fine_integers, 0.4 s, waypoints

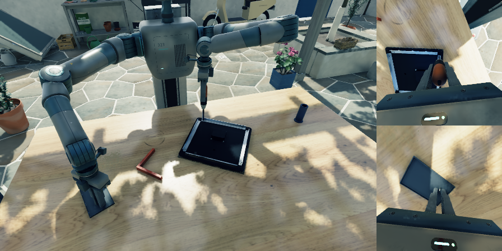R 738 -429 16, 8 -7 -99, 63 78 0, 13. L 364 106 173, 0 0 -100, -92 39 0, 36. Base. Camera 1224 -180 743, -74 17 -64, 25 97 -3
73751,-42890,1617,10202,28682,-530,1295,36359,10556,17301,17312,-26214,-31,3557,0,0,0

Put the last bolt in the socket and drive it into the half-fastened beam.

73878,-42861,1668,10205,28684,-528,1300,36343,10579,16997,17248,-26277,-35,1,1,10,-1
